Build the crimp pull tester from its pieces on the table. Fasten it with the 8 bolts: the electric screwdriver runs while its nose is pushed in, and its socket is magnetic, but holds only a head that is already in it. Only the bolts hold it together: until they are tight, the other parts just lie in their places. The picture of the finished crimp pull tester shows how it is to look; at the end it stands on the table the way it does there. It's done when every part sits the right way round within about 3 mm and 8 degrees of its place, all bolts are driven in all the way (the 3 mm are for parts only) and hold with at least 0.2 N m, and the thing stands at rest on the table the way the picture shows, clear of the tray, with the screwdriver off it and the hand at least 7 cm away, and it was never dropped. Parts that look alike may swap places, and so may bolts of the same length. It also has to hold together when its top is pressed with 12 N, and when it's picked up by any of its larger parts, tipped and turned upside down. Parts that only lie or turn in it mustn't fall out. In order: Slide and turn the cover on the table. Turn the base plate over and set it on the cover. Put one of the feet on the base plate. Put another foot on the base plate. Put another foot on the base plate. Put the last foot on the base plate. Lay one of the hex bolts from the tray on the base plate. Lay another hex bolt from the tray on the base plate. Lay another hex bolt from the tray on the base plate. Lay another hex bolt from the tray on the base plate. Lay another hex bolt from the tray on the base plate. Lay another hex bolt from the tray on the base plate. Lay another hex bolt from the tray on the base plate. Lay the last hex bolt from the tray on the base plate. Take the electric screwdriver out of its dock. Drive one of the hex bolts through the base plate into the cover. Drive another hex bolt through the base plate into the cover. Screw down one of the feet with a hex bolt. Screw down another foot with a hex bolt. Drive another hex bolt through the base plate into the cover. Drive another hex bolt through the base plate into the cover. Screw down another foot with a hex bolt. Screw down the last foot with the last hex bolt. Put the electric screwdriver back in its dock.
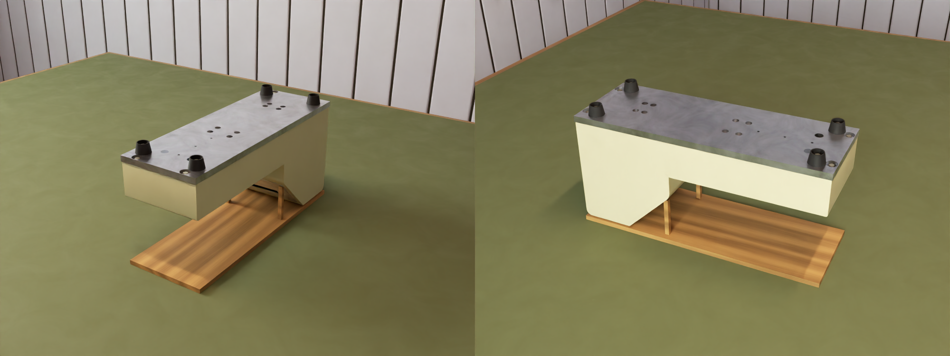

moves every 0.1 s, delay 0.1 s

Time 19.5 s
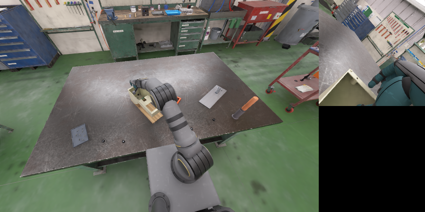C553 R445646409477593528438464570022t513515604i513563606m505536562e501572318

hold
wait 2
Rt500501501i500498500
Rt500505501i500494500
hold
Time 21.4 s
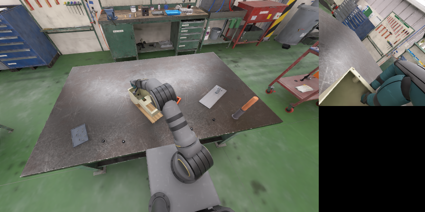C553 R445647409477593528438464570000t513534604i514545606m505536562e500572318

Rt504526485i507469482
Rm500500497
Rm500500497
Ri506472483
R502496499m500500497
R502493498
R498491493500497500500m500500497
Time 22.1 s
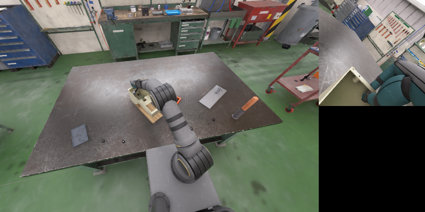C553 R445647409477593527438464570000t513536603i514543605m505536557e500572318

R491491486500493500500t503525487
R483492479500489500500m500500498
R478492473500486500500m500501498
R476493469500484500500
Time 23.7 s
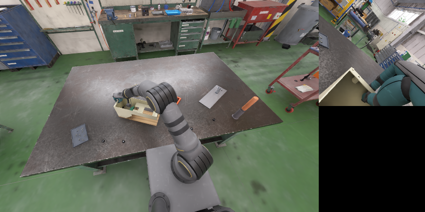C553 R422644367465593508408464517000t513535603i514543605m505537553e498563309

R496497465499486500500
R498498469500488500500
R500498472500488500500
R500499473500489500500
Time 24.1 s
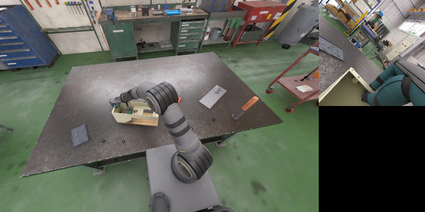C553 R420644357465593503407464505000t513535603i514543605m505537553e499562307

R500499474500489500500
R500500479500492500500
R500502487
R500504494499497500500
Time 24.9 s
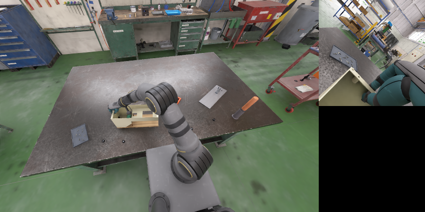C553 R419647348465593498407465494000t513536603i514543605m505537553e498562307

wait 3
R501502501t502517493i504480491
Rt501504499i501495499
Rt500499500i500501500
R501502501t500498500
Rt500498500i500501499
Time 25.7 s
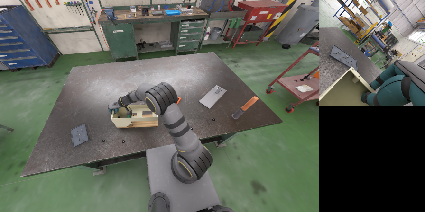C553 R419647348465594498407465493000t513534604i514546606m505537553e498562307

Rt500497500i500501499
R501500500t500492500i499507499m500500502
Rt500486500i499515499m500498503
Rt500483501i499519500m500499506
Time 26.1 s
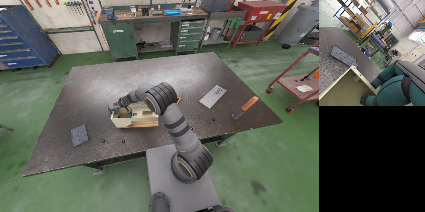C553 R419647348465594498407465494001t513529604i514549605m505537554e498562307

Rt500488500i499513500m500500503
Rt500493500i500505500m500500505
Rm500500504
Rm500500504
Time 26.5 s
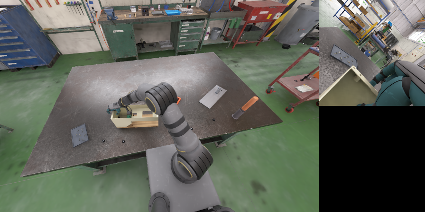C553 R419647348465593498407465494022t513515604i513564605m505536560e498562307

hold
hold
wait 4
R501493500
R500482500
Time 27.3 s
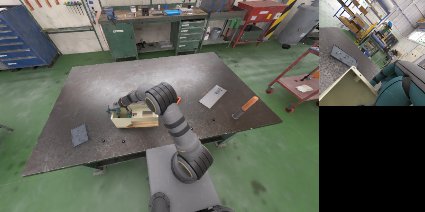C553 R419647348465593498407465494023t513515604i513564605m505536562e498562307

R500471500
R500464500
R500464501
R501468501
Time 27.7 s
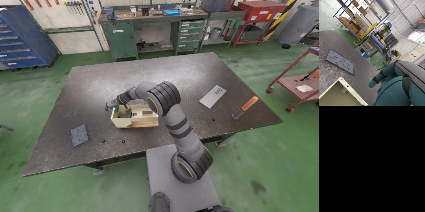C553 R419637348465593498407465493023t513515604i513564605m505536562e500558304

R502478501
R502488501
hold
hold
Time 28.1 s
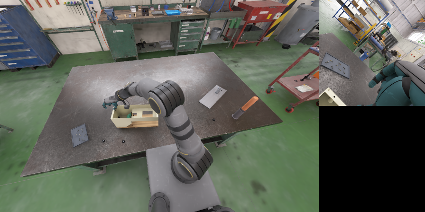C553 R419632348465594498407465493023t513515604i513564605m505536562e501556302

R501499500
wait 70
Ri500500501
Rt500497501i500505501
Rt500489502i500513502
Rt500481501i500520500
Rt500479499i500520498
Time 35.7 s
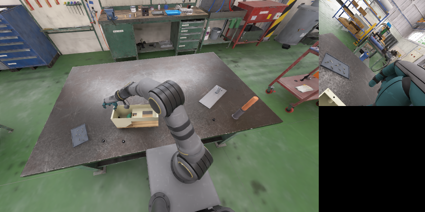C553 R419632348465594498407465493029t513511605i513569606m505536562e502556302

Rt500484497i500513497
hold
Rt500496499
hold
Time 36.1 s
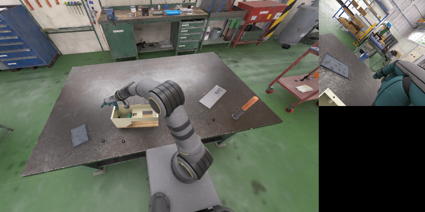C553 R419632348465594498407465493059t512491604i513588604m505536562e502556302

hold
B500496500
B500488500
B500477500
B500467499
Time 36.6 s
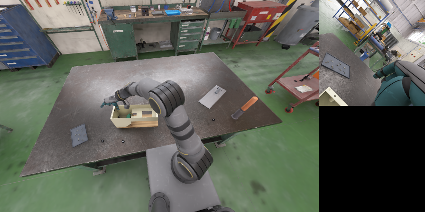C553 R420632348465594498407465493061t512489603i513589604m505536562e503556302

B500458499
B500450499
B500443500
B500437500
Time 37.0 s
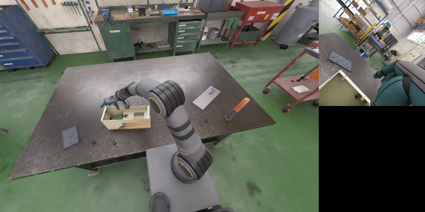C553 R427639347465594499407465494061t512489603i513589604m505536562e509563300

B500432499
B500429499
B500427499
B500427499
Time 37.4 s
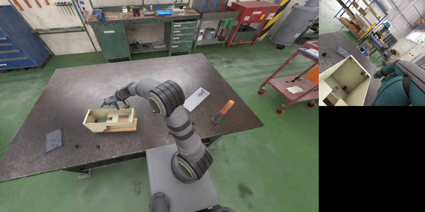C554 R425637345465594498407465494061t512489603i513589604m505536562e507561298

B500428499
B501430499
B501434499
B500440500
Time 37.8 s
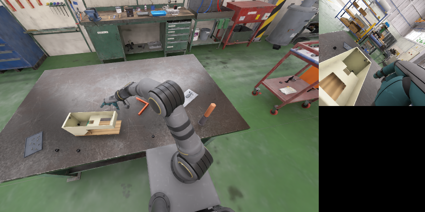C554 R432640345465593498407465493061t512489603i513589604m505536562e517564300

B500447500
B500454499
B500463499
B500472500
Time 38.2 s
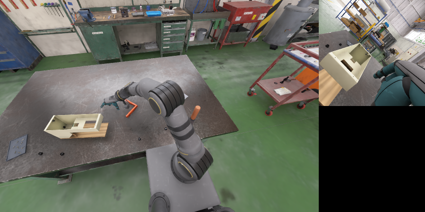C554 R425637347464593498407464493061t512489603i513589604m505536562e509561302

B500483500
B500492500
hold
R499500500
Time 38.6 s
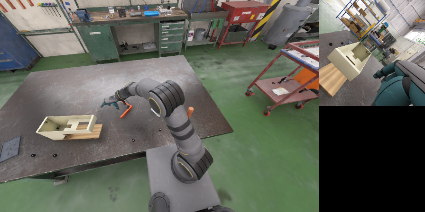C554 R422637347464593498407464493061t512489603i513589604m505536562e505561301

hold
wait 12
Rt500505501i500495501
Rt500509500i500490499
Rt500511496i500489496
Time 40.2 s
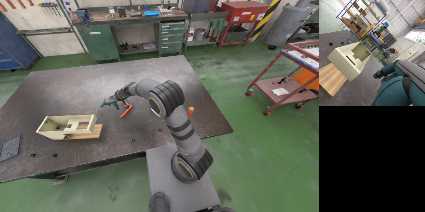C553 R423637347465594498407465493057t513492604i513586605m505536562e505561301

Rt500513489i500488488
Rt500512487i500489488
Rt500510490i500490491
Rt500503498i500499500
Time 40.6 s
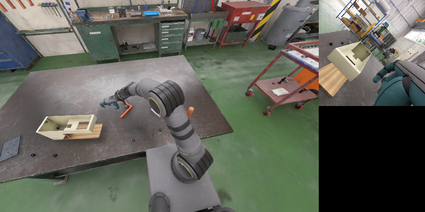C553 R423637347465594498407465493033t513508594i513569593m505536562e505561301

Rt500508499i501493499m500500499
Rt502518495i503484494m500500497
Rt502524491i504477488
Rt500499499i499502500m500500501
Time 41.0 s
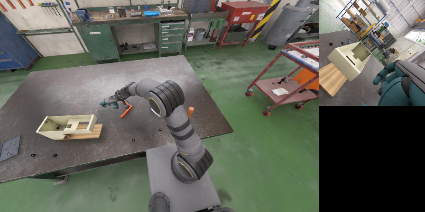C553 R423637347465594498407465493020t513516592i514562592m505536561e505561301

Ri498510504m500500502
hold
Rm500500501
Rm500500501
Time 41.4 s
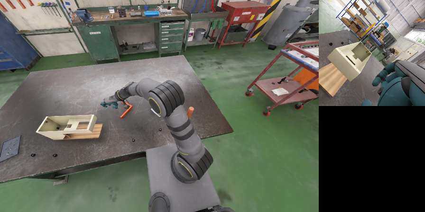C553 R423637347465594498407465493020t513517590i514562591m505536562e505561301

Ri500501500
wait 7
R505502506500501500500
R518510524498506498500
R542524552496515496500e500512516
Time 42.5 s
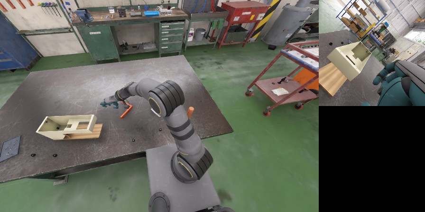C553 R423637348465594498407465494022t513515591i514564591m505536562e505561301

R575540583493524493500e501520527
R611553604492533490500e504528535
R645559611492538488500e509535542
R671558602494540485500e515540543
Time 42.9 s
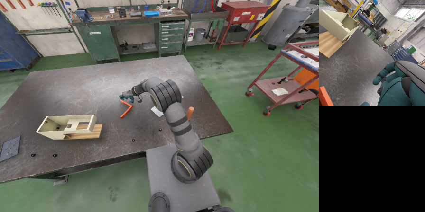C553 R448650374472596500406473522022t513515591i514564591m505536562e506566309

R682550583496539484500e519541540
R675539559497535483500e522539534
R652527537498528485500e521534527
R616516521499521488500e517527519
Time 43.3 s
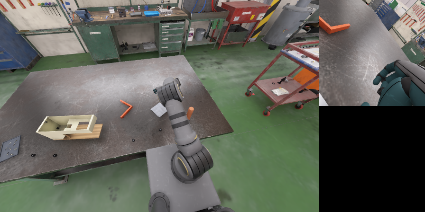C554 R505666400489599502421490560022t513515591i514564591m505536562e511579322

R574508510499513491500
R538504504
hold
R504500500
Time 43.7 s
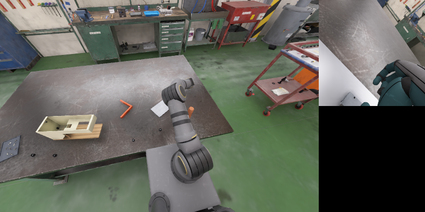C554 R529669404499600501430498571022t513515591i514564591m505536562e516586327

hold
hold
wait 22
R501502500
R502509498
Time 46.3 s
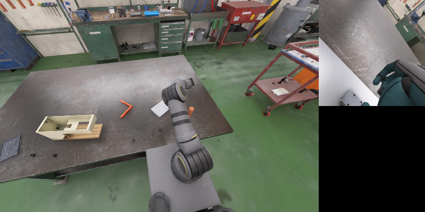C554 R530669404499600501430499571022t513515591i514564591m505536562e516586327

R503517497
R503523495
R503524496
R502521497
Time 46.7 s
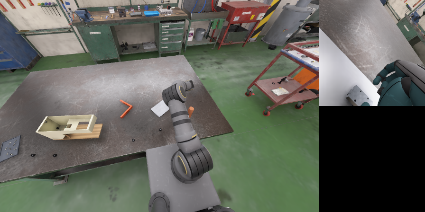C554 R530675403499600501430499571022t513515591i514564591m505536562e516588328

R501516499
hold
hold
hold
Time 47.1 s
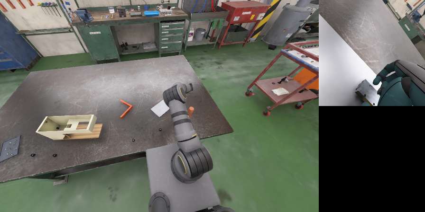C554 R531680403499600501430499571022t513515591i514564591m505536562e517591329

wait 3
R500501500e497502500
R500502499
R500503500
R501503500
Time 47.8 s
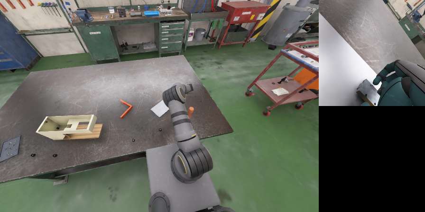C554 R531681403499600501430499571022t513515591i514564591m505536562e517592329

R501502500
R500502500
R500502500
R500503500
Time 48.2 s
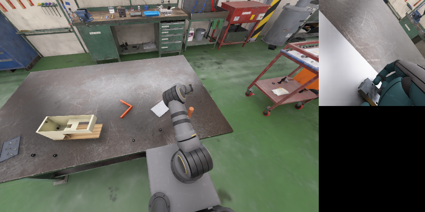C554 R531682403499600501430499571022t513515591i514564591m505536562e517593330

hold
R501503500
R500499500
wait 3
R501500500
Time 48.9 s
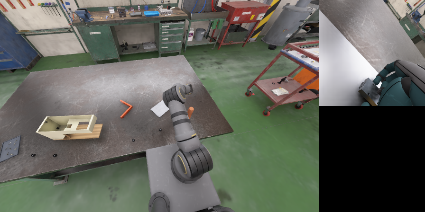C554 R531682403499600501430499571022t513515591i514564591m505536562e517593330

hold
Rt501505500i500496500
Ri501495500
hold
Ri500497500
Rt500498500i500499500
Rt500503499i501495499m500500499
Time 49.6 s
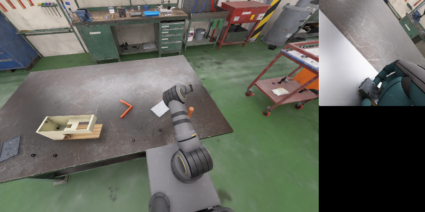C554 R531682403499600501430499571015t514520591i514559591m505536562e517593330

Rt501509497i502489496m500500497
Rt501514495i502487494
Rt501510496i502490495m500500497
R501500499t501512495i502488494m500500497
R501501499
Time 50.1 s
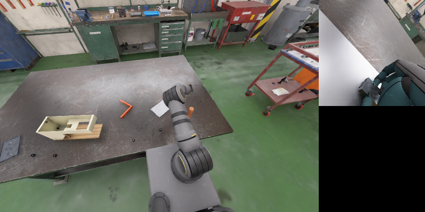C554 R531682403499600501430499571010t514524589i515555590m505536559e517593330

Rt501514495i502485494m500500497
R500502500
Rm500500497
Ri503485493
Rm500500498
Rm500501498
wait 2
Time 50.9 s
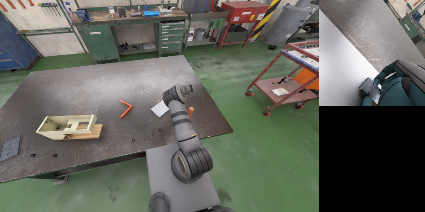C553 R531682403499600502430498571009t514524590i515555591m505537553e517593330

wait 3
Re538477499
hold
R501499500
R501497500
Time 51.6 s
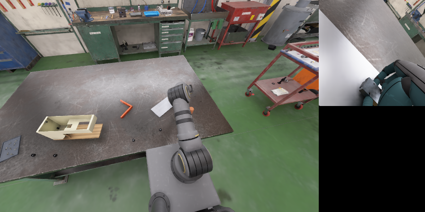C553 R531682403499600501430499572009t514524589i515555590m505538553e526587330

R500495500
R500493499
R498489499500500497500
R495484499499500492500t502514493i503486493
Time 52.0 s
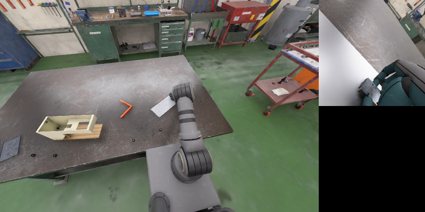C554 R531682402500600501430499571006t514526590i515552591m505538553e527586329

R486483495497500490500
R476484490496500490500t502515493
R466489484496500493500t502515492
R462492481496500495500
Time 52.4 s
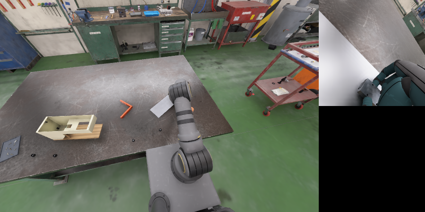C554 R528678401508600499430507571007t514525591i515551591m505538553e521582326

R461496479e475487485
R461498478
R461499478
R463498478t503516490
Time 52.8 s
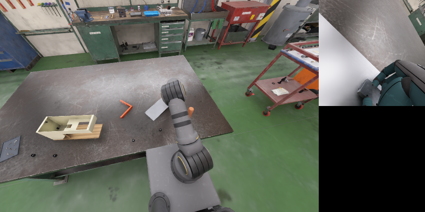C554 R514676394513599496431512571007t513525591i515551590m505538553e512577320

R463498478
R464498477
R468498475500503500500i502487494
R475498471500506500500
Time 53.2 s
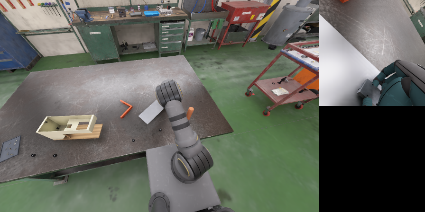C554 R503676387513599496431512571007t513525591i515551590m505538553e508572316

R488498466500512500500e493482479
R502498463500516500500
R510502464501518503500
R512506467503516506500
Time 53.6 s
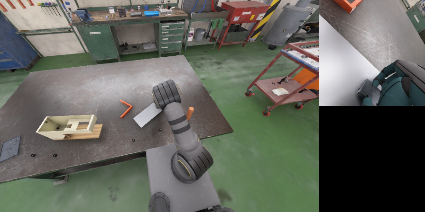C554 R499676376512599495441511580007t514525591i515551591m505538553e507566309

R511510476505511508500
R508512486507506509500
R506509495506503507500
hold
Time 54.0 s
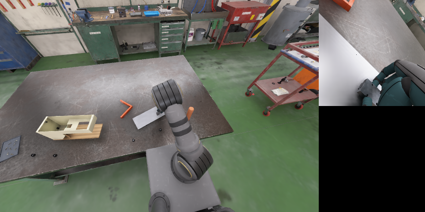C553 R502680369502600500450502587007t514526591i515552592m505538553e505567308

Ri503486492
hold
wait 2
R500501501t502510495i502490495
Rt500503499i500497499
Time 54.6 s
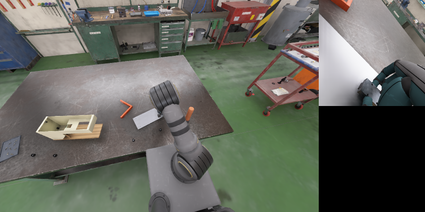C554 R502681369500600502451498587006t514526591i515552592m505538553e505567309

Rt500499500i500501500
Rt500498500
R501499500t500498500i500503500
Rt500497500i500503500
Rt499493500i499508500m500499502
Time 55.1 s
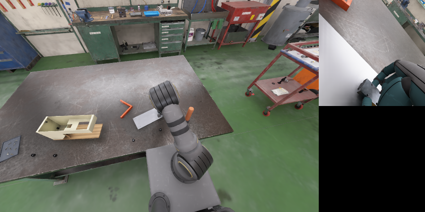C553 R502681369500600502451498587010t514523591i515554592m505538553e504568309

Rt498489499i498511499m500500505
Rt499493500i499508499m500500505
Rt500497500m500500505
Rm500500505
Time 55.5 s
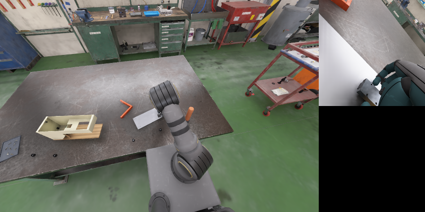C553 R502681369500600502451498587024t513514591i513564591m505537557e504568309

hold
Ri500499500m500500503
hold
hold
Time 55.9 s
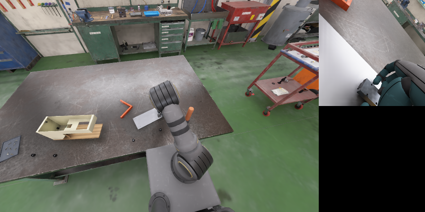C553 R502681369500600502451498587023t513515591i514564591m505537562e504568309

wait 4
R500495500
R500488500
R500480500
R500474501
R500474501
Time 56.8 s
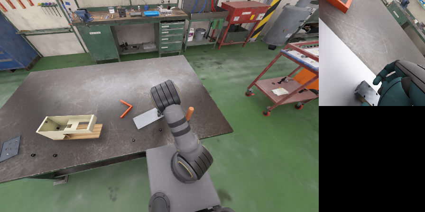C553 R502678369500600502451498587023t514515591i514563591m505537562e506565308

R500477500
R500484500
hold
hold
